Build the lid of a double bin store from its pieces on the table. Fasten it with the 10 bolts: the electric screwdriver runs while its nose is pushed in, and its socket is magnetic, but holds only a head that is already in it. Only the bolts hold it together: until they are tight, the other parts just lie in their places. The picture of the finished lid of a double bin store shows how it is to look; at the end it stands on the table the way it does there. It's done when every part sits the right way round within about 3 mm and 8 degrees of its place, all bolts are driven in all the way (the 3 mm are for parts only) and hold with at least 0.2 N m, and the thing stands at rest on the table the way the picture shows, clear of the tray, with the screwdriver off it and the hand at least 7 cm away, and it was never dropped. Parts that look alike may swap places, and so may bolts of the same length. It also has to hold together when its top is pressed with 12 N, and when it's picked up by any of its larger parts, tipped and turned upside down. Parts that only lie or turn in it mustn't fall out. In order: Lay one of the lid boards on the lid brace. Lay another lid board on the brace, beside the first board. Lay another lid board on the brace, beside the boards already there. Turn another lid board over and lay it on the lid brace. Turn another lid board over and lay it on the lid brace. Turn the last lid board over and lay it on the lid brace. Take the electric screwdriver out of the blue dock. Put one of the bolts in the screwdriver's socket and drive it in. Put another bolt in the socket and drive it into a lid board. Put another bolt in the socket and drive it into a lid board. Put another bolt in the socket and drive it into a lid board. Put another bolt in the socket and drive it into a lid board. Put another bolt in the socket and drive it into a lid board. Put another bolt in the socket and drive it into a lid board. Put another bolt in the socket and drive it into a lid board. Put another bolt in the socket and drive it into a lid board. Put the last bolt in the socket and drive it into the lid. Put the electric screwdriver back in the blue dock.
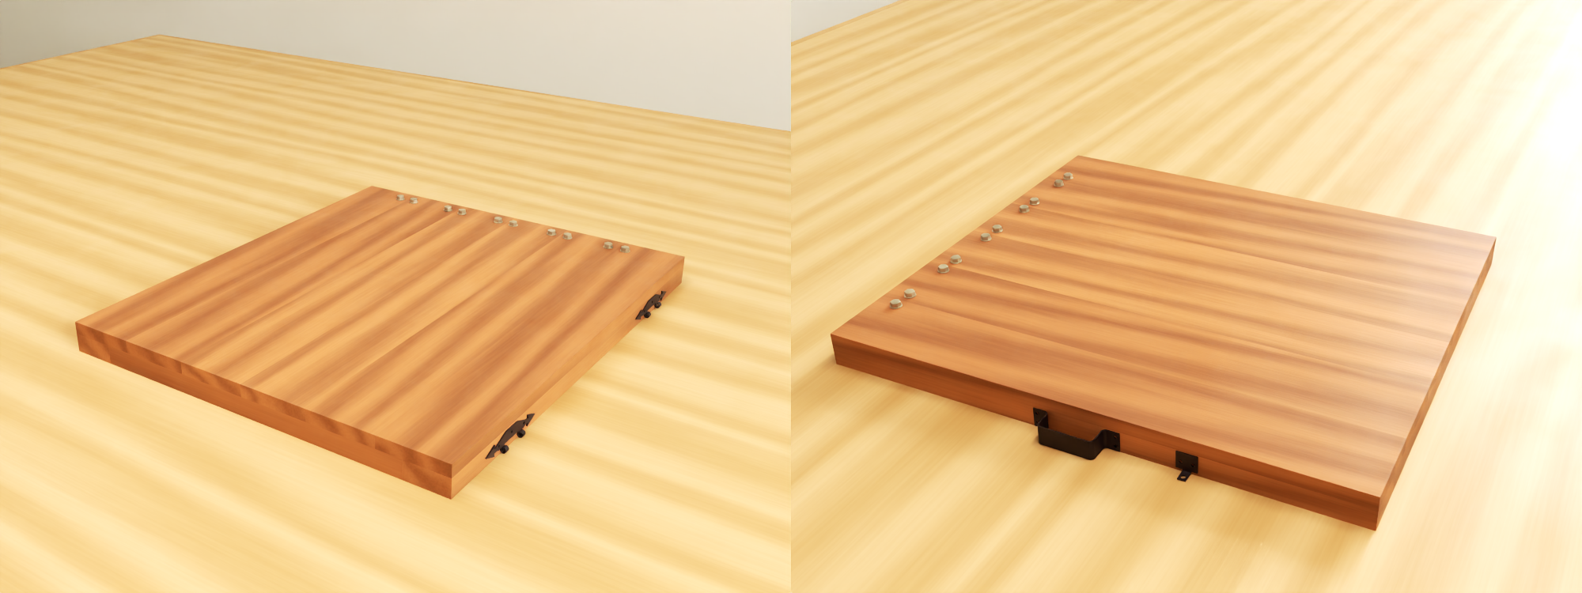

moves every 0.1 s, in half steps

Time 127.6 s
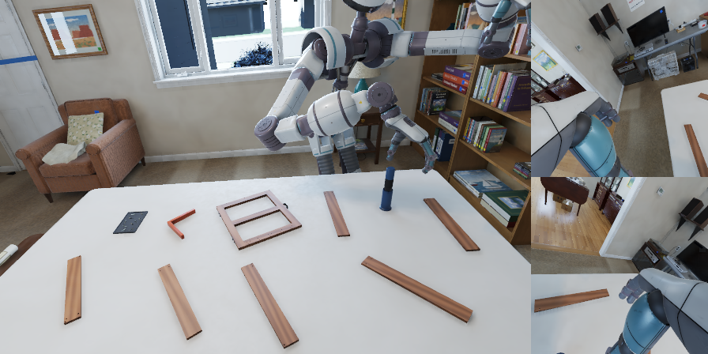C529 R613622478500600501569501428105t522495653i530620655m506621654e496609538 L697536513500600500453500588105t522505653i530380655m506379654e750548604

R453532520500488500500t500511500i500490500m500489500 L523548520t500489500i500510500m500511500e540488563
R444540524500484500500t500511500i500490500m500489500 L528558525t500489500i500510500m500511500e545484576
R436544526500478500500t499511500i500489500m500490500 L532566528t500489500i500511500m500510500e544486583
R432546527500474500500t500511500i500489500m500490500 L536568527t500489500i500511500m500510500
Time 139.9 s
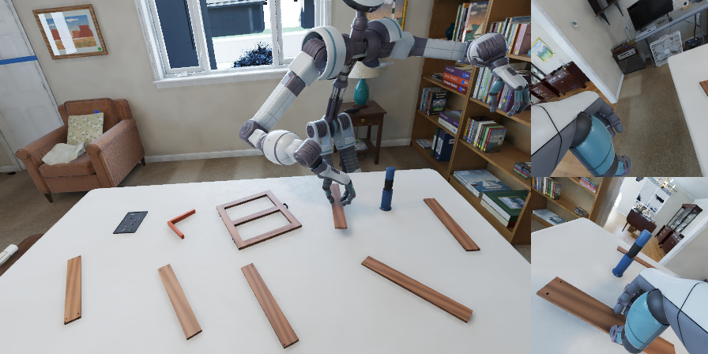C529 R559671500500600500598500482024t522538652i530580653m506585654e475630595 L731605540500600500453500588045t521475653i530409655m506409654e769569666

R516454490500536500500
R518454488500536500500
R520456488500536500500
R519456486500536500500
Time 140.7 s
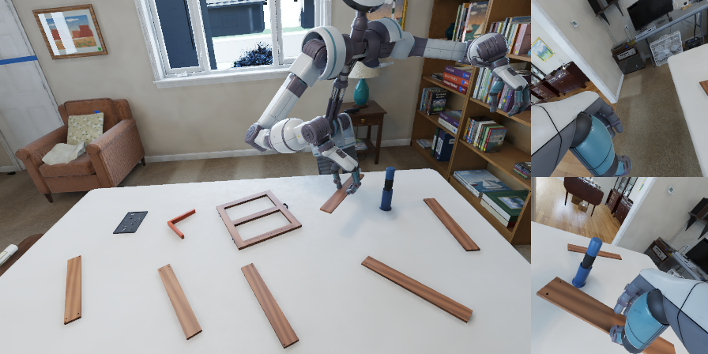C529 R564653495500600500574500433024t522538652i530580653m506585654e480636596 L731605540500600500453500588045t521475653i530409655m506409654e769569666

R467482499500534500500
R459490500498536500500
R454496504500536500500
R452500506500536502500
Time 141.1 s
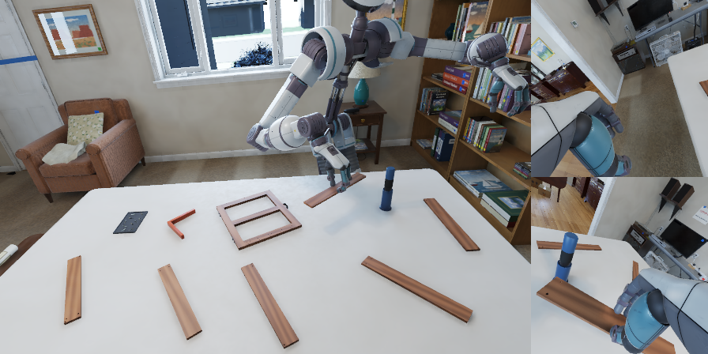C529 R555650495501600501554500416024t522538652i530580653m506585654e482639603 L731605540499600500453500588045t521475653i530409655m506409654e769570666

R453502508500536502500
R451504508500536502500
R451508508500536502500e521520541
R451508508500536502500
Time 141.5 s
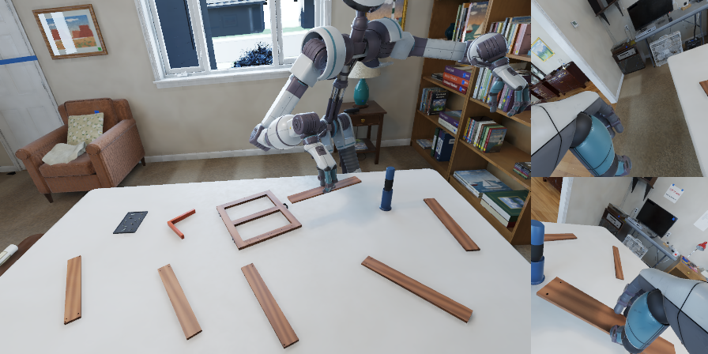C529 R544651496501600501528500404024t522538652i530580653m506585654e485643612 L731605540499600500453500588045t521475653i530409655m506409654e769569666

R451508510500536502500
R451510510500534502500
R451510510500534502500
R451512510500536502500
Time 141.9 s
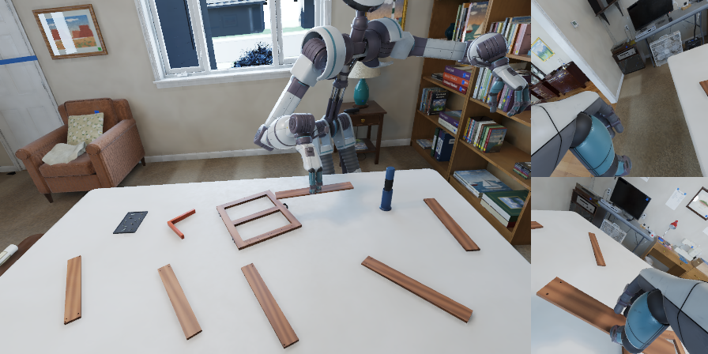C529 R534653498501600501502501400024t522538652i530580653m506585654e490646619 L731605540499600500453500588045t521475653i530409655m506409654e769569666

R453512512500536502500
R453510512500536502500
R451512512500536502500
R451514510500536502500
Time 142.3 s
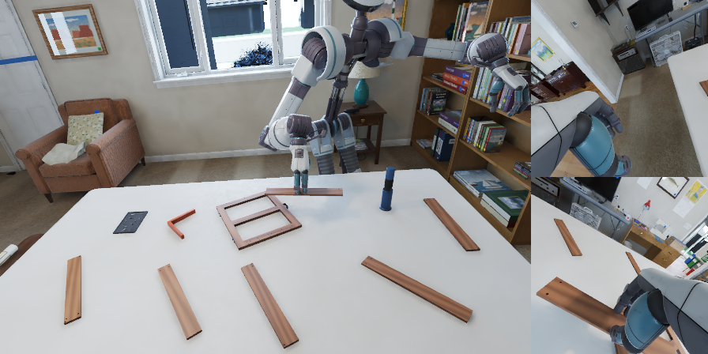C529 R523655501502600500474501403024t522538652i530580653m506585654e495650624 L731605540500600500453500588045t521475653i530409655m506409654e769569666

R453514510500536502500
R453516512500536502500
R453516512500536502500
R455518511500536502500
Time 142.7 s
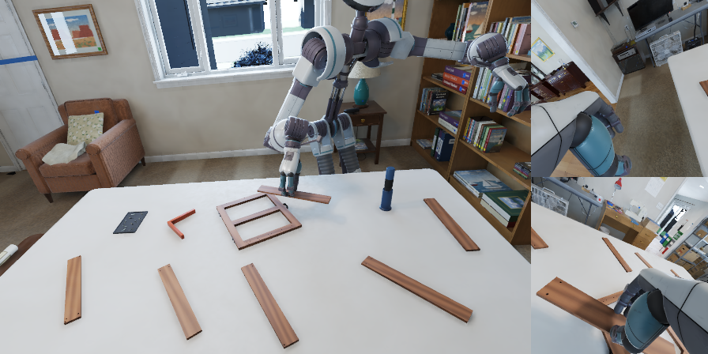C529 R512658503502600500449501414024t522538652i530580653m506585654e501653628 L731605540500600500453500588045t521475653i530409655m506409654e769569666

R455518510500534502500
R455522510502534502500
R455522510502536502500i499485495
R457526509500536502500
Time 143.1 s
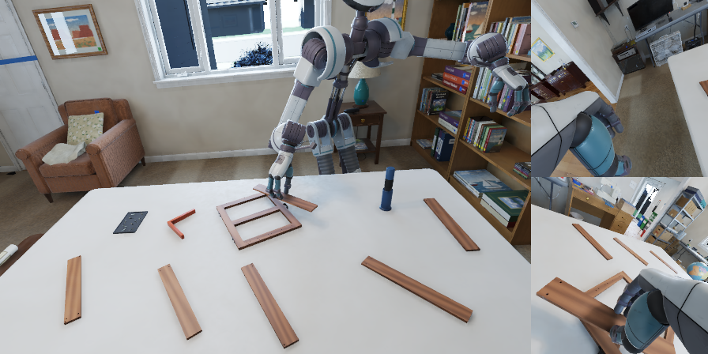C529 R502663505502600500428501431024t522538652i530580653m506585654e508656628 L731605540500600500453500588045t521475653i530409655m506409654e769569666

R461528508500536502500
R463530508502534502500e523512491
R467534507502530502500
R469538507500526502500
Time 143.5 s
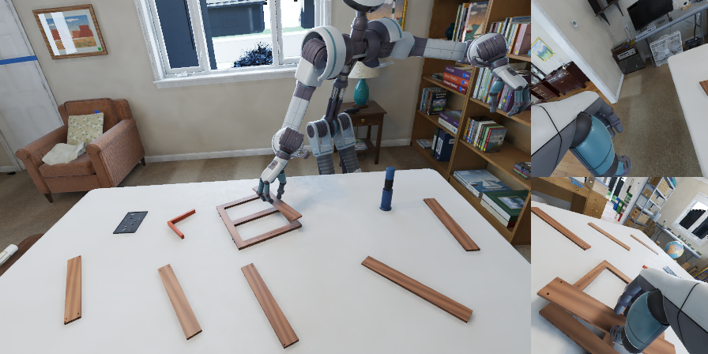C529 R494669507502600500412501452024t522538652i530580653m505585654e514659627 L731605540500600500453499588045t521475653i530409655m506409654e769570666

R477536505500518502500
R485532505500512502500
R490522502
R496514501500502500500
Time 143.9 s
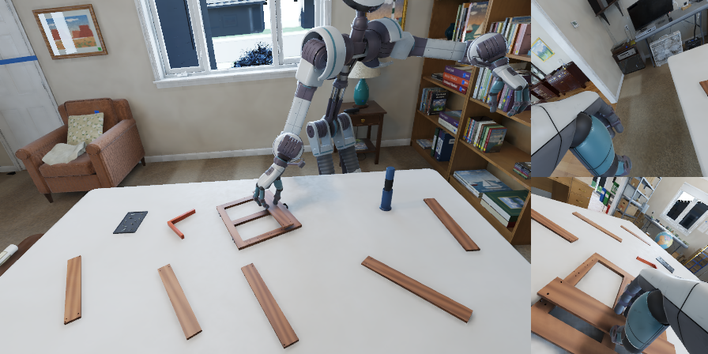C529 R490676508501600499408501461024t522538652i530580653m505585654e517660628 L731605540500600500453500588045t521475653i530409655m506409654e769569666

R498508500
hold
hold
hold
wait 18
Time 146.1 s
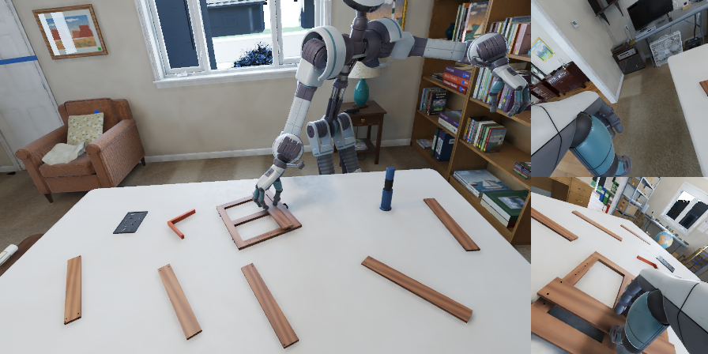C529 R490677508501600499408501461024t522538652i530580653m505585654e517660628 L731605540500600500453500588045t521475653i530409655m506409654e769569666

R498500500500502502500
R495500503501504504500
hold
hold
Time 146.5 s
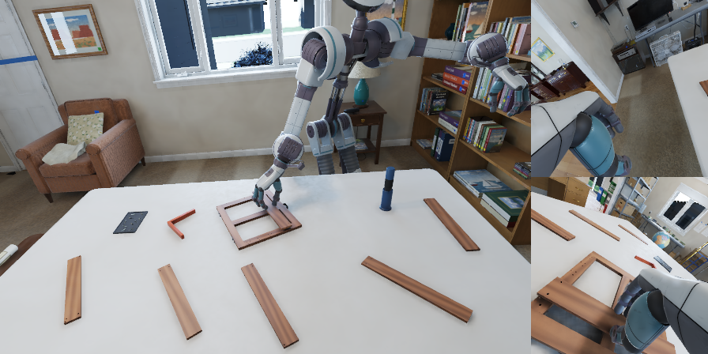C529 R489677509499600500407499463024t522538652i530580653m505585654e517660628 L731605540500600500453500588045t521475653i530409655m506409654e769569666

R500504500
R500508500
R500510500
R500508500
